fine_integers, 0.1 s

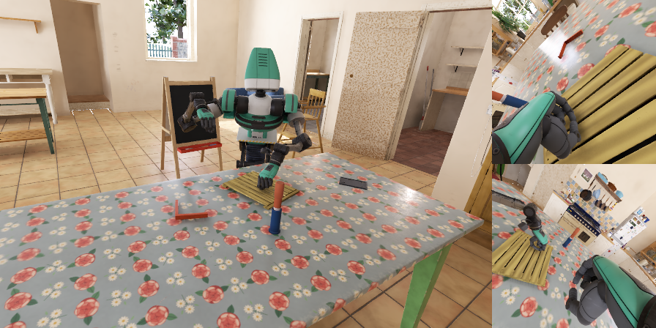R 552 -241 1009, 21 15 -97, 79 55 25, 1, tips 18 35 106, 18 59 108, 6 44 74, -10 40 66, -21 39 59. L 689 59 779, 4 6 -100, -77 63 0, 0, tips 18 -41 105, 19 -53 107, 6 -45 63, -10 -43 56, -22 -42 51. Base. Camera 1931 0 1424, -92 -3 -38, -6 100 6
55226,-24063,100873,13924,26636,3423,148,1778,3488,10619,1822,5906,10821,632,4368,7421,-962,3999,6599,-2093,3894,5943,68891,5862,77876,-13167,27838,510,0,1789,-4060,10528,1939,-5347,10701,641,-4487,6304,-1030,-4268,5577,-2186,-4203,5067,0,0,0

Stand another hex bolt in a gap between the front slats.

55225,-24056,100878,13923,26636,3424,154,1770,3415,10628,1821,5898,10814,601,4369,7380,-974,4055,6523,-2080,3889,5942,68817,5870,77329,-13125,27857,510,0,1799,-4509,10311,2005,-4846,10462,640,-4493,6302,-1053,-4291,5589,-2130,-4164,5103,0,0,0
